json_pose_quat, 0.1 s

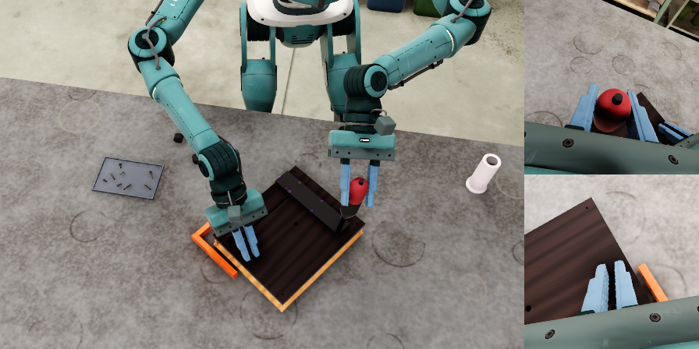R 699 -216 826, 57 23 -79, 37 -93 -1, 10. L 696 -20 1004, 79 -13 -60, -12 -99 6, 34. Base. Camera 1154 -240 1830, -54 6 -84, 10 100 0
{"right": {"position": [0.699, -0.216, 0.826], "rotation": [0.063, -0.930, -0.178, -0.316], "gripper": 0.010}, "left": {"position": [0.696, -0.020, 1.004], "rotation": [0.053, 0.895, -0.042, 0.442], "gripper": 0.034}, "base": [0.000, 0.000, 0.000]}

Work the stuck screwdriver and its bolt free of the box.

{"right": {"position": [0.695, -0.223, 0.801], "rotation": [0.054, -0.939, -0.177, -0.291], "gripper": 0.011}, "left": {"position": [0.701, -0.019, 0.999], "rotation": [0.041, 0.896, -0.043, 0.440], "gripper": 0.010}}
